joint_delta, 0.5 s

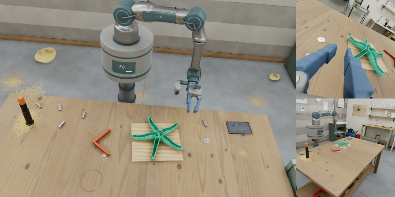R joints -76 77 101 -99 66 -11, 372 429 111, 91 -7 -40, -2 -99 13, 26. Torso joints 368. Base. Camera 1497 188 1283, -71 -1 -70, -7 100 6

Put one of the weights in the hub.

R476591393344543521500
